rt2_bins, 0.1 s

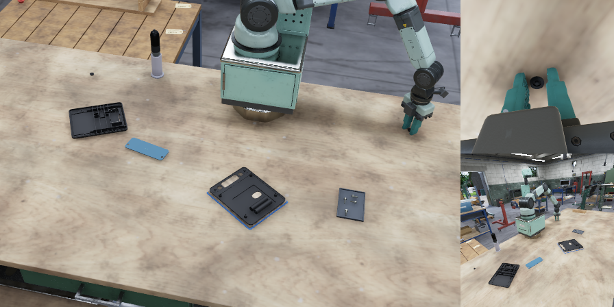R 17 520 12, 0 0 -100, -74 -68 0, 24. Camera 1547 169 1249, -71 -12 -69, -20 98 3

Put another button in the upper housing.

0 128 128 128 128 128 128 190
